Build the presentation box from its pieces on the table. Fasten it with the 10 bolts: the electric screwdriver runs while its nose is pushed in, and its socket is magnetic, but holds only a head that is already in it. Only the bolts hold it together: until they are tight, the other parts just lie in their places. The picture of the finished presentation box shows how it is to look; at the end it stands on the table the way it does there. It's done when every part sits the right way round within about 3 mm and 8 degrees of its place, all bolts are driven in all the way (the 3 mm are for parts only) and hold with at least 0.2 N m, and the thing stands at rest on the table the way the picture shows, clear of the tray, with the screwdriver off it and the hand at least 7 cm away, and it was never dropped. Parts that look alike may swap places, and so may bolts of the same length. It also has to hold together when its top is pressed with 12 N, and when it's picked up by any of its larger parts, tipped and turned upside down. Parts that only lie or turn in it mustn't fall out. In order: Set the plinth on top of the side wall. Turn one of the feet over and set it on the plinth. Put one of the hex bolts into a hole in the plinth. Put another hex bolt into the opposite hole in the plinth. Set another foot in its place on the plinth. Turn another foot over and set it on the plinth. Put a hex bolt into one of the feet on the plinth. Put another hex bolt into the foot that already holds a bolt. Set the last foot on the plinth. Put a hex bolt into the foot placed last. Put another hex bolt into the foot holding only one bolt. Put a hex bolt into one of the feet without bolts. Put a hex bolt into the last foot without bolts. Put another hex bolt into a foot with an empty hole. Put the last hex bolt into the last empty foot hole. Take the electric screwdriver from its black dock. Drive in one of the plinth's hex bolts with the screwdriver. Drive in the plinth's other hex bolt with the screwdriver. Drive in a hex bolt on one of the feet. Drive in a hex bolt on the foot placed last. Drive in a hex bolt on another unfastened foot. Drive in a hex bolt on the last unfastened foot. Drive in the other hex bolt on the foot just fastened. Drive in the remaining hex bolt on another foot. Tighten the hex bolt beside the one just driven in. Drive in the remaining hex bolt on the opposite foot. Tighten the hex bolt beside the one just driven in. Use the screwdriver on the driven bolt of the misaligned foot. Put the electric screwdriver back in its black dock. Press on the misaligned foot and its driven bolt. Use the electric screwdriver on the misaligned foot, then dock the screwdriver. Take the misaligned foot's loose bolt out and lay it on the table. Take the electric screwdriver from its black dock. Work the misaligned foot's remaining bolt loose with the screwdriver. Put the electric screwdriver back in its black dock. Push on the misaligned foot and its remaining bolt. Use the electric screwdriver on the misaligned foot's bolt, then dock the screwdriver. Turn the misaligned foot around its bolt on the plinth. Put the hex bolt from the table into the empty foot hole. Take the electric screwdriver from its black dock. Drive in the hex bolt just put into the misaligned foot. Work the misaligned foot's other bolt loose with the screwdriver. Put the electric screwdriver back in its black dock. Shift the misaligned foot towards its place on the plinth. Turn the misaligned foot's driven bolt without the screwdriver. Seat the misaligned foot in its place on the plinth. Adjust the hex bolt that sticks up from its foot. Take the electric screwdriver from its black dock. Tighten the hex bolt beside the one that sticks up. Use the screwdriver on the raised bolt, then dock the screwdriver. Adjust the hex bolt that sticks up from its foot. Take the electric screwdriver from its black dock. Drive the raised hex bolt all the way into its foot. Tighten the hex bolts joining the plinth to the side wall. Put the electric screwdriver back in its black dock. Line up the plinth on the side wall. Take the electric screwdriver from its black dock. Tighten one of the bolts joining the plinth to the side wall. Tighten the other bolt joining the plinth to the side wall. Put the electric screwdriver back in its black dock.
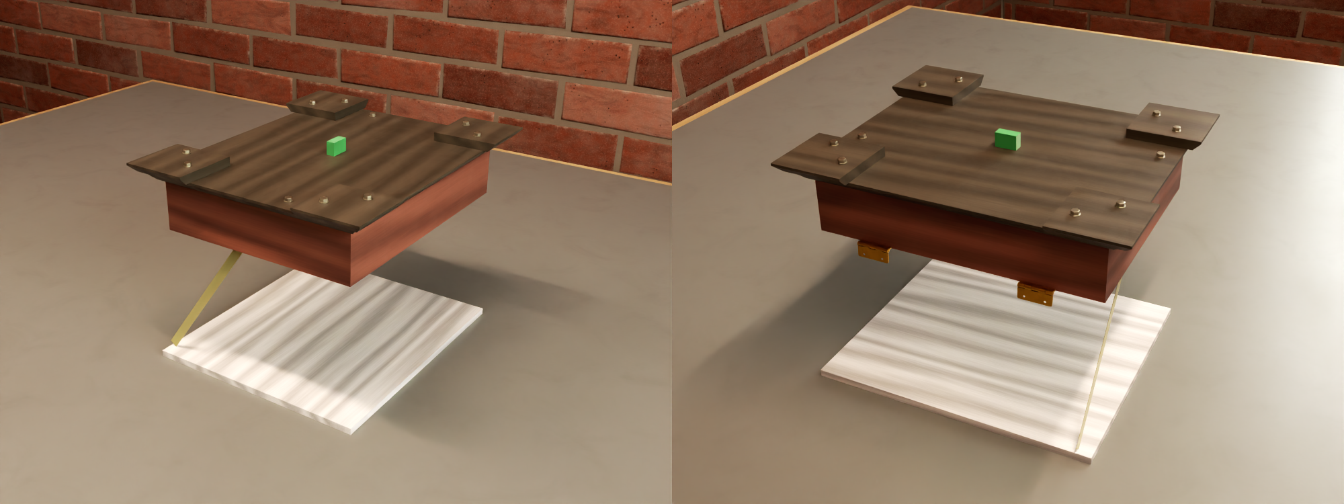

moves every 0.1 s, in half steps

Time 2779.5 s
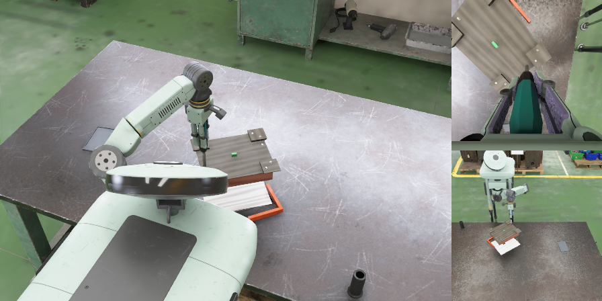C544 R476778558502600500458500409027e415748499

R500502500500490500500
R500502500500490500500
R500502500500490500500
R500502502498488500500
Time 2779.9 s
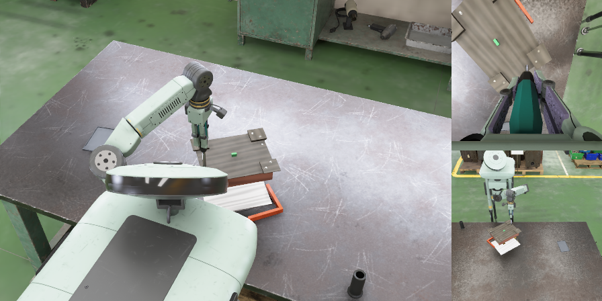C544 R476778558502600500465500406027e415748499

R500502502500488500500
R500502500500490500500
R500502500500490500500
R500502500500490500500
